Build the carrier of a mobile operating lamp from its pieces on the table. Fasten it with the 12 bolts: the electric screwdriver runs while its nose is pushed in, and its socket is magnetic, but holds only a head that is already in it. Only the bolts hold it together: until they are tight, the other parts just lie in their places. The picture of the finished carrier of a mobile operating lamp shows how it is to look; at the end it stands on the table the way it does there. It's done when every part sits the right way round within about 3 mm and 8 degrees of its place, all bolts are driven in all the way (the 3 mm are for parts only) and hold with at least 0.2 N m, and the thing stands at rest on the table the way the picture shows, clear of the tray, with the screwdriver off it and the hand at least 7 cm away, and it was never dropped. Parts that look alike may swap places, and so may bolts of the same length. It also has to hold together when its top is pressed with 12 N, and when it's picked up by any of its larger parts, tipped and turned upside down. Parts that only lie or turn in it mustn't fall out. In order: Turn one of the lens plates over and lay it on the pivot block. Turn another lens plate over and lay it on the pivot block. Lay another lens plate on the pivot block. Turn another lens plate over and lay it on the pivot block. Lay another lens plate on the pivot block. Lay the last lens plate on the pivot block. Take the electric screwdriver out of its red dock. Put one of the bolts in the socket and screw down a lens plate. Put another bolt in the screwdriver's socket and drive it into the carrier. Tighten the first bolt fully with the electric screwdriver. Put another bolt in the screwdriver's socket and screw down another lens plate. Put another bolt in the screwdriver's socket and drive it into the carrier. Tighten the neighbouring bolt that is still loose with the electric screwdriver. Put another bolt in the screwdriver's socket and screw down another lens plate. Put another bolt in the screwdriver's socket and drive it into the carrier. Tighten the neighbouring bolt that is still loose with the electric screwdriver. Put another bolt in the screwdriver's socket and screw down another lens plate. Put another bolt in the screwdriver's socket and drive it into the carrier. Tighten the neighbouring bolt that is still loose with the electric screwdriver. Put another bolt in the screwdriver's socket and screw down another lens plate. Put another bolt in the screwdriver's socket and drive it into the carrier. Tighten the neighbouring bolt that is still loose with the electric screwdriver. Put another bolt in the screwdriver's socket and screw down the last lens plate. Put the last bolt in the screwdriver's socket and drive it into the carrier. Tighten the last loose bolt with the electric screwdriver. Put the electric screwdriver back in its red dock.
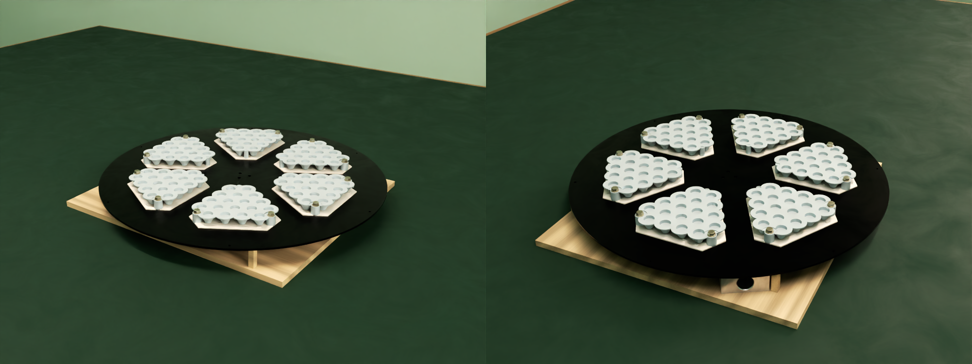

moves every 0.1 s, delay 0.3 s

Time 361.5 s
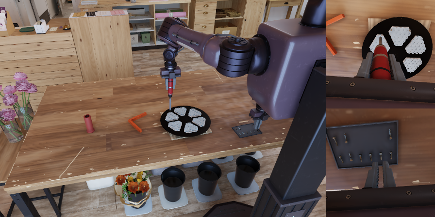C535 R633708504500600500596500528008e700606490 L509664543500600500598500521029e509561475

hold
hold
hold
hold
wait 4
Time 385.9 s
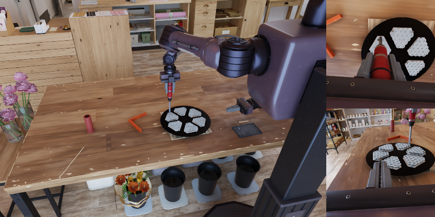C535 R591687520403513480479500598002e690615488 L508670543500600500598500521029e509568475

L500499499500497500500
L500498499500495500500
L500498499
L500497498
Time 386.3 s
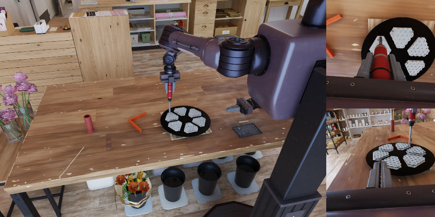C535 R591687520403513480479500598002e690615488 L508670543500600500598500521029e509568475

L500496498
L501494498500499501500
L500492498
L500493498
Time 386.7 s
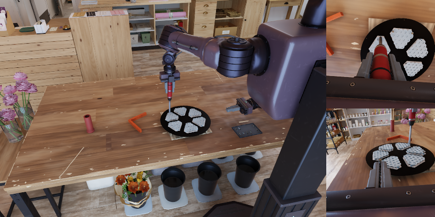C535 R591687520403513480479500598002e690615488 L508670543501600500597499525029e509568475

hold
hold
L501498499
hold
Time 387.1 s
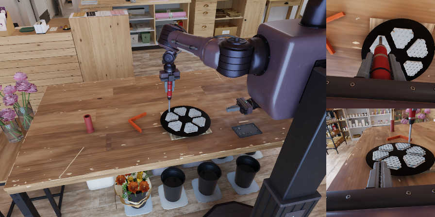C535 R591687520403513480479500598002e691615488 L508668543500600500597500526029e508567474

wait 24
L501497498
L504489497e502493502
L509480496
L521478492500501500500
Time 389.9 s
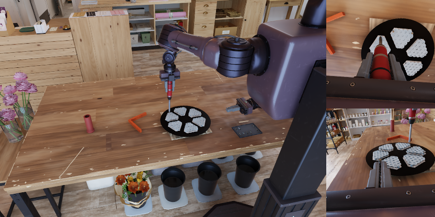C535 R591687520403513480479500598002e690615488 L508668543500600500597500526029e509567474

L535480488
L543483485
L546485484500501500500
L547487486
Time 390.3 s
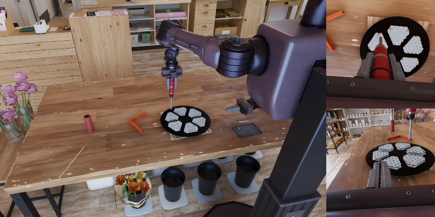C535 R591687520403513480479500598002e691615488 L513662542500600500597500525029e506562473

L546487488
L545486487e511493509
Re498501501 L544486484500501500500
L546486484e516487510
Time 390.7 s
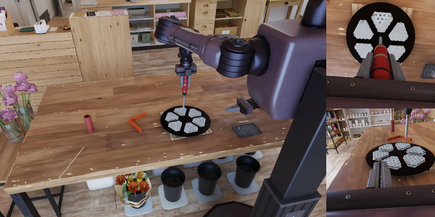C535 R591687520403513480479500598002e691615488 L532655536500600500597500524029e505559472

L548487484499501499500
L547484487e523485513
L546485486500501500500e526483513
L545484487
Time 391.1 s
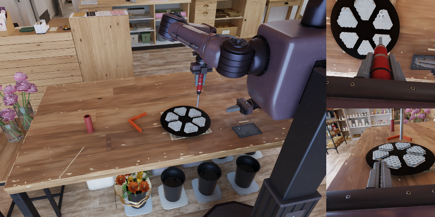C535 R591687520403513480479500598002e691615488 L552650530499600500597500523029e510555475

L544484487500501500500
L542485488e529487510
L539488489500501500500e530484508
L528495491
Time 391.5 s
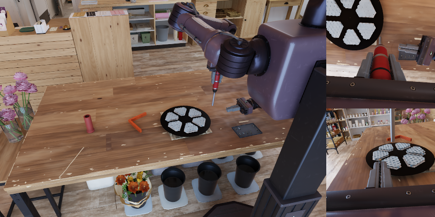C535 R591687520403513480479500598002e691615488 L571645525500600500598500522029e520548480

L517502494
L507503497
hold
L499499499500501499500
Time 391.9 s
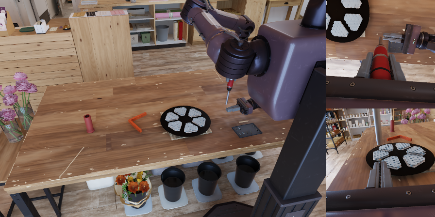C535 R592687520403513480479500598002e691615488 L590639520499600500598501521029e531544484

L499498498
L499498498500500500500
hold
hold
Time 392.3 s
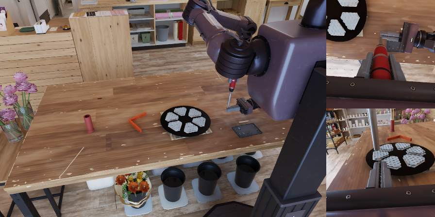C535 R591687520403513480479500598002e691615488 L592641520499600500598501520029e533545484

hold
hold
hold
hold
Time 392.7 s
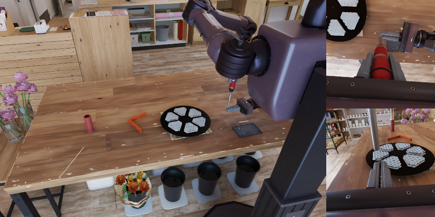C535 R591687520403513480479500598002e691615488 L592641520500600500598500520029e532545484

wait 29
L499501499
L499507500
L499512501
L499510500
L499505499
L500502499
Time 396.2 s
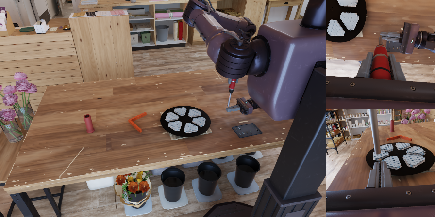C535 R591687520403513480479500598002e691615488 L592643520500600500598500520029e533546485

L500501499
hold
L499502499
L499507499
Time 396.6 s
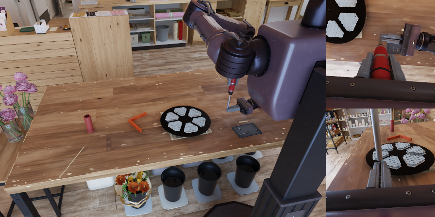C535 R591687520403513480480500598002e691615488 L592646521500600500598500520029e533548485

L498509499
L498506499
L499503499
L499500498
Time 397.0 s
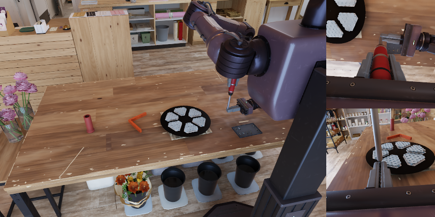C535 R592688520403514480480500598002e691615488 L592647521500600499598500520029e534549486

L499498498
L499499499
hold
hold
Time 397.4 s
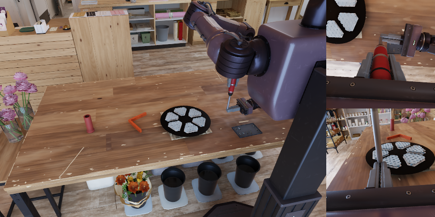C535 R591688520403514480480500598002e691615488 L592648521499600499598501520029e534549486

hold
hold
hold
hold
